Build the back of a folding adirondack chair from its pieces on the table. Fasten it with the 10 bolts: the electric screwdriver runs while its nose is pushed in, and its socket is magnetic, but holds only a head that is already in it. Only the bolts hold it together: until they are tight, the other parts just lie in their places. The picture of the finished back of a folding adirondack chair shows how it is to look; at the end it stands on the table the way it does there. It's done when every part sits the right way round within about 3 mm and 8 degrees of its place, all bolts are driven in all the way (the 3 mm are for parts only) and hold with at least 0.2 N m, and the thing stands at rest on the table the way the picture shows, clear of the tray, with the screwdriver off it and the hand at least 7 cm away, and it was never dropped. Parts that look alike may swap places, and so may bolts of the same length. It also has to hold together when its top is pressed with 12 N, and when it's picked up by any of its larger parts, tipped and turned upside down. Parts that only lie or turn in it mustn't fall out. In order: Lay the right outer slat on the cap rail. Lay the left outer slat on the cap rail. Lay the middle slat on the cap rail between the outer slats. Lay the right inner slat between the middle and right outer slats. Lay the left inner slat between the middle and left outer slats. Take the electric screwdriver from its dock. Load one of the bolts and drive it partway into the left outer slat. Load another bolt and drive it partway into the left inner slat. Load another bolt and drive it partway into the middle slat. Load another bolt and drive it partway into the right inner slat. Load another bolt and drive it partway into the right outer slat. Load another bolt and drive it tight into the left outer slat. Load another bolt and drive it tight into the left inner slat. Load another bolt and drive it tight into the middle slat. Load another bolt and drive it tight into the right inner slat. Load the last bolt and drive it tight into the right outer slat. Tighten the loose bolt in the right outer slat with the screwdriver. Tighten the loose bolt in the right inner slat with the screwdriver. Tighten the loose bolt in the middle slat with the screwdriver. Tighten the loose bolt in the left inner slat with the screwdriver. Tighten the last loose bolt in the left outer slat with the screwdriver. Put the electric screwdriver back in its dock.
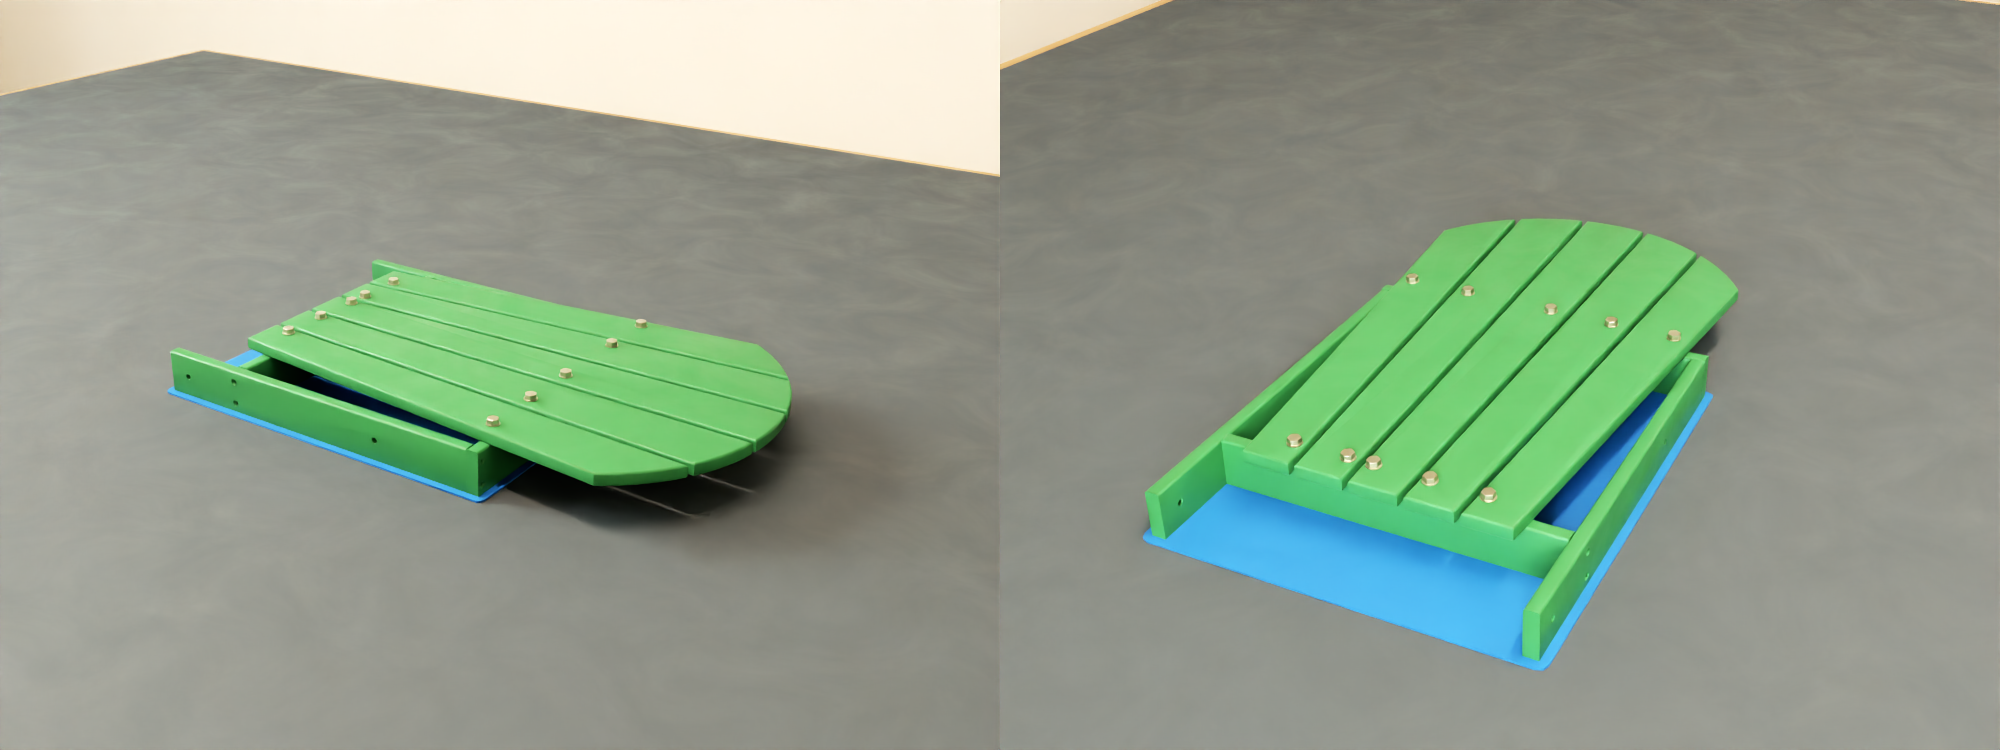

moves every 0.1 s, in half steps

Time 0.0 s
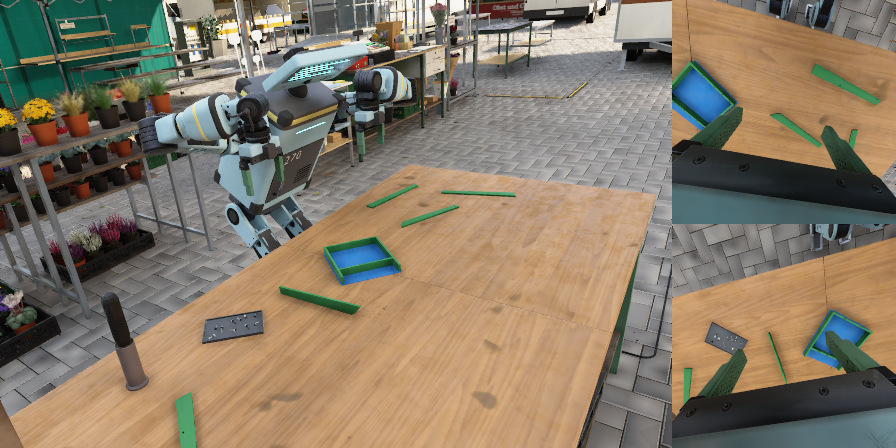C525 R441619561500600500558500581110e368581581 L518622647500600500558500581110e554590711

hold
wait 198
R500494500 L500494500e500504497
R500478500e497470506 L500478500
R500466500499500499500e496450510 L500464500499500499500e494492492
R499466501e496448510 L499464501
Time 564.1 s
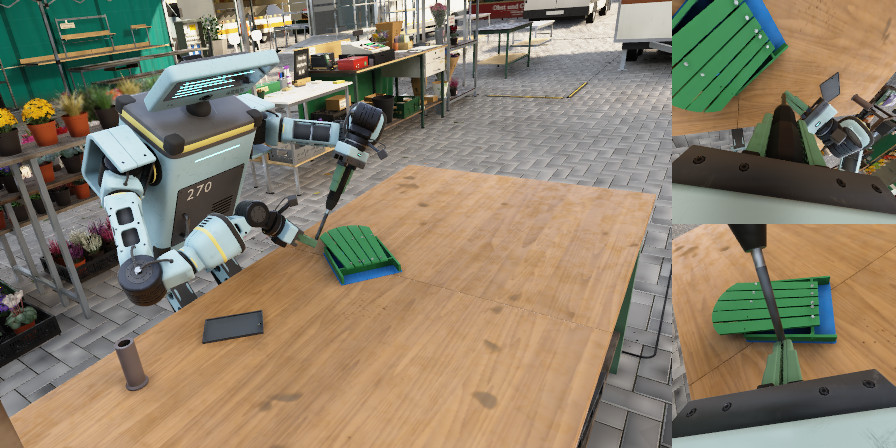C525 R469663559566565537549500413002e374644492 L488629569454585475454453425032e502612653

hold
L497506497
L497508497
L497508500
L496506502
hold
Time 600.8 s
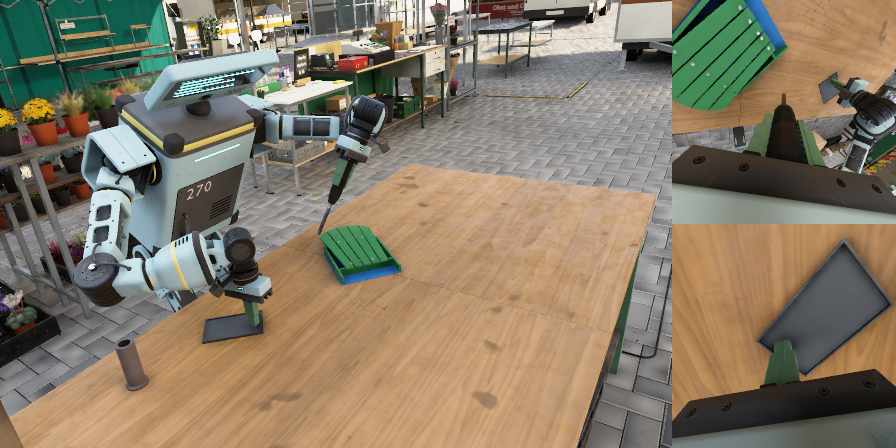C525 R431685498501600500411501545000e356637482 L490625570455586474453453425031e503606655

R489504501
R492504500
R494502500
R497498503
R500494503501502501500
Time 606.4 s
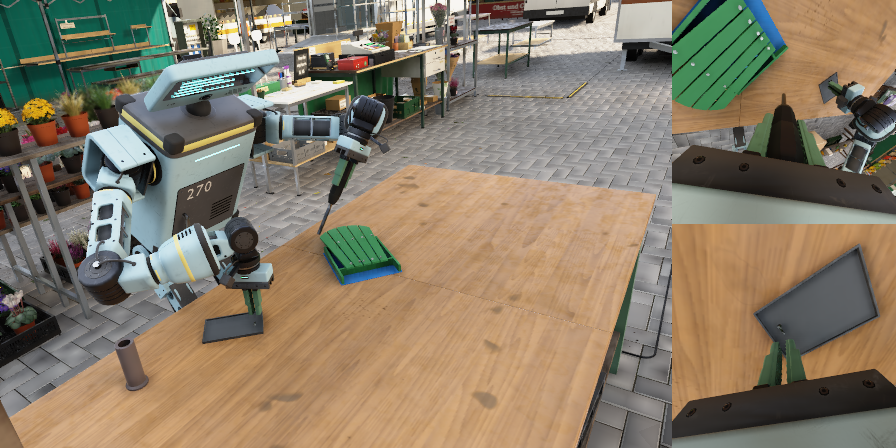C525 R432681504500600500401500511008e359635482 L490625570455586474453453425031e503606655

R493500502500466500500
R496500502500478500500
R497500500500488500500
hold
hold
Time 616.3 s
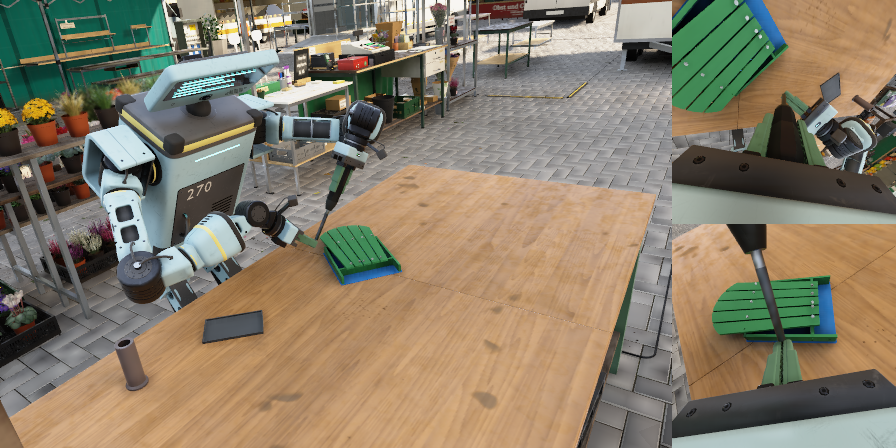C525 R469663559566565537549500413002e374641490 L487629568455586475453453425031e503608654

hold
L497504500
L499500501
L499498501
L499498501
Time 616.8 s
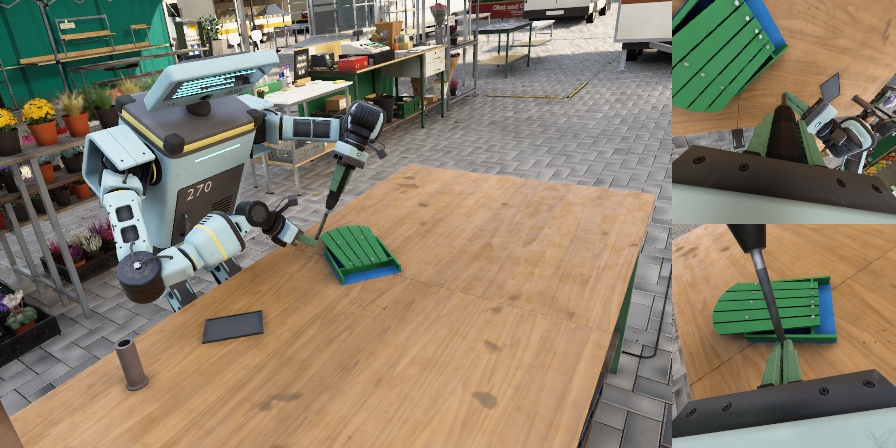C525 R469663559566565537549500413002e374641490 L487628569455586474453453425031e503608655

hold
R501494501
L499502499
Le495524490
hold
hold
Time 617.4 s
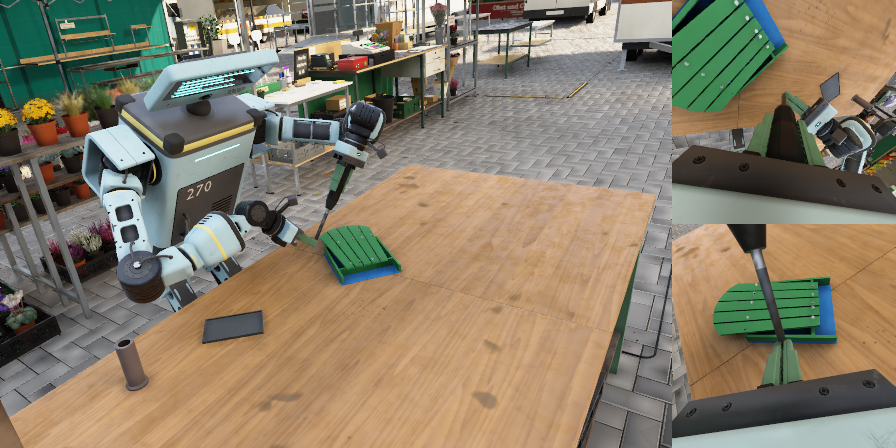C525 R469663559566565537549500413002e374641490 L487628569455586474453453425031e503611653

hold
hold
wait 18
R501496501500500497520
hold
hold
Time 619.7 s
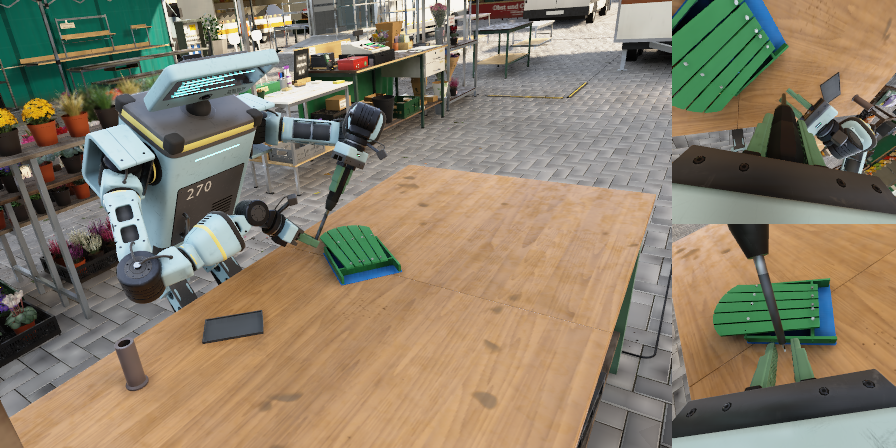C525 R470662559567564537549500413022e374641490 L487629569455586474453453425031e503611653

hold
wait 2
L501496501
R496498499 L503494503
R493494496 L504488504
R490492493499498501500 L509480508501500499500
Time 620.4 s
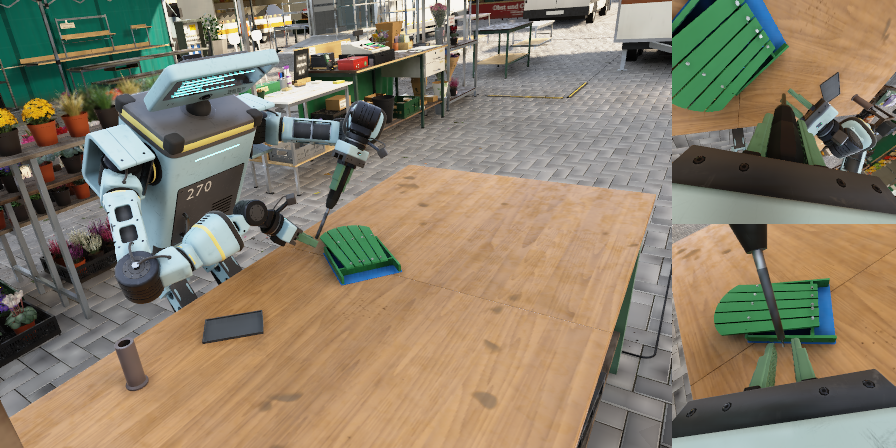C525 R469661558567564538549500413022e374641490 L488627569455586475453453425031e503611654

R497496494497496503478 L508478515503500494500
R514504502496494504500 L501484523505500488500
R536514514495492509500 L492496533510500483500
R561522523492490512500 L481508539514500475500
R575528530492488512500 L472518545518500468500
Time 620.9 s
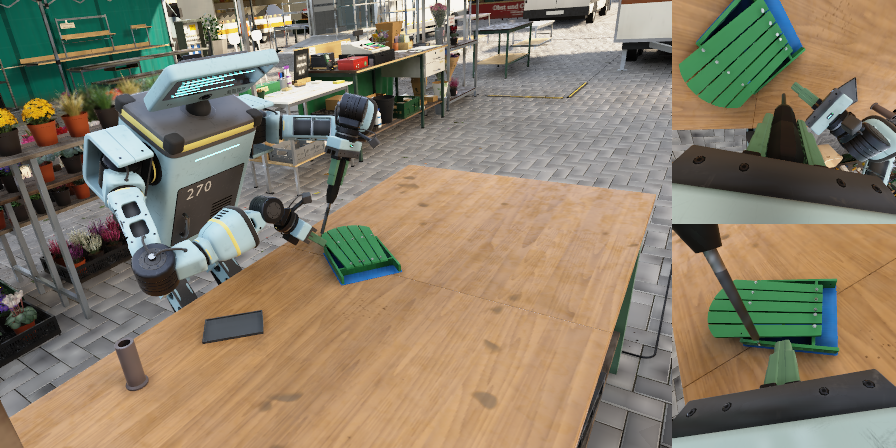C525 R478665561559571539556499417000e383638492 L486627577471594483447469421031e503607657

R580530534492488512500 L467522548520500466500e502464521
R577530532492488512500 L465522547518500468500e504458517
R565530527493490510500e569482549 L468522544516500471500e502462510
R549532520495492509500 L473522535513500477500e500470503
R533526511 L484516523509500484500e499474501
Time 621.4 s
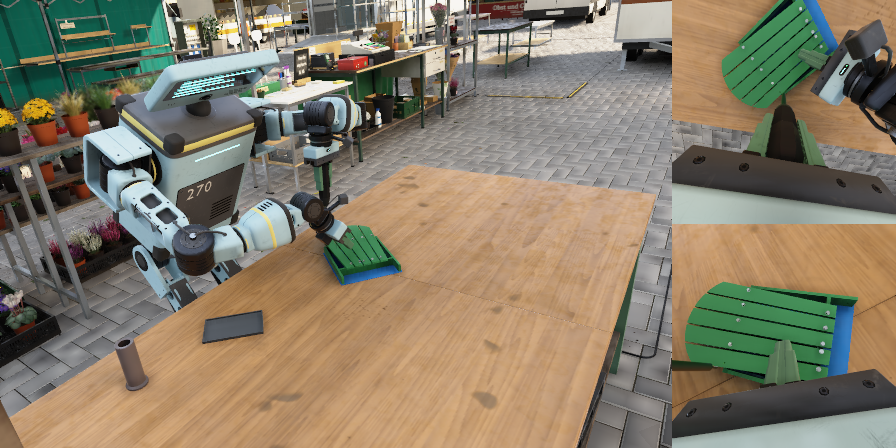C525 R495673569547579540564500423000e403634506 L478633589498600498442497419031e504597661

R514530505499498501500 L492518515507500493500e500484500
R506516500 L496510504503500497500
R500512500 L499506501e499492501
R501502499
R500508500
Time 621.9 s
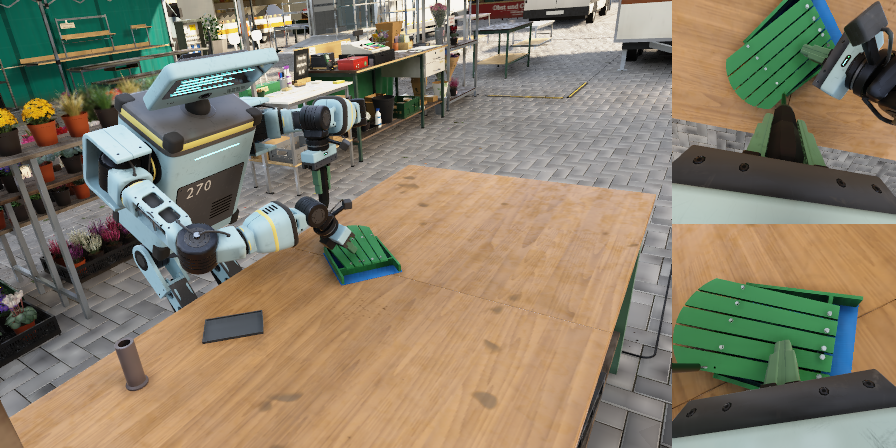C525 R497677569547579540564500423000e404635508 L477636590500600500442500419031e504594661

R497512500
R500504500
R500506500
R500506500
L500498500
R500506500499500501500
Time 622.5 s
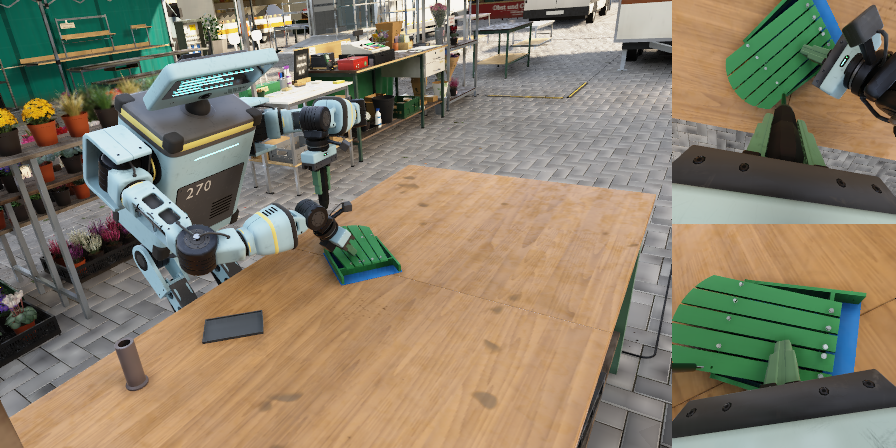C525 R497678569548578540564500423000e403636509 L477636590500600500442500418031e504595661

hold
hold
hold
hold
hold
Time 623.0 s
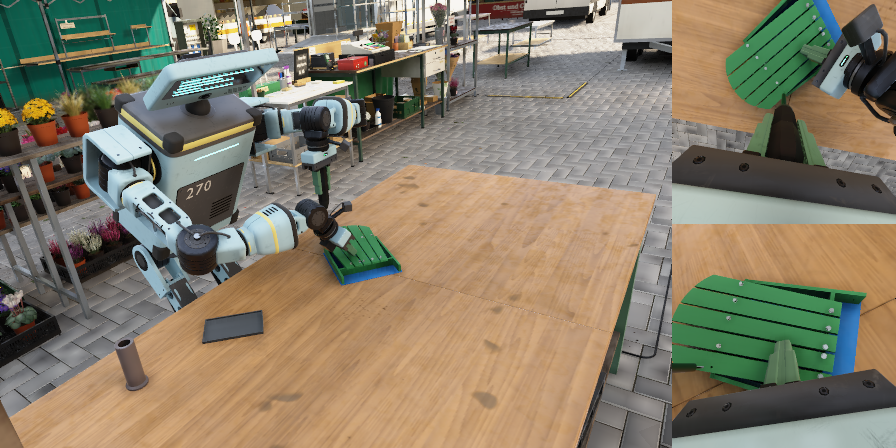C525 R497678569547579539564500423000e404636509 L477636590500600500442500418031e504595661

hold
hold
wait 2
L501502499
L501506499
L501508499
